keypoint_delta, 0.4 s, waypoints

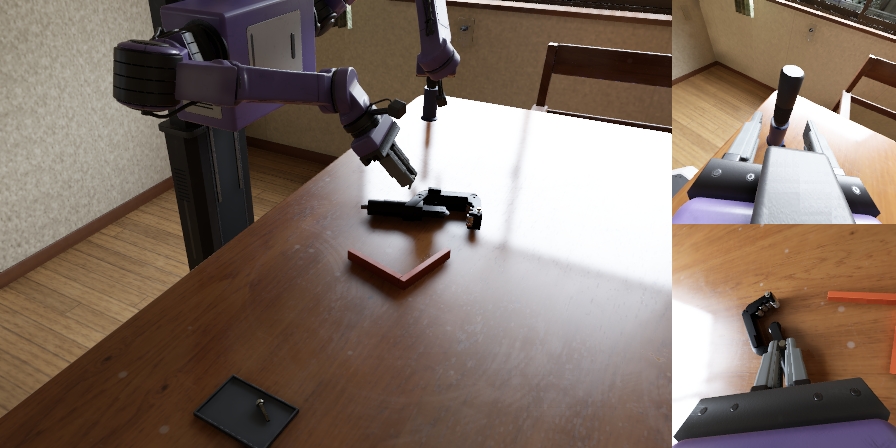R 128 494 962, 62 78 -8, -38 21 -90, 11. L 252 446 1470, 12 40 91, 99 0 -13, 59. Camera 600, -1 53 85, 100 1 0

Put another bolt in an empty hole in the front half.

R525526539497501508515491511 L499501500500499501500499501
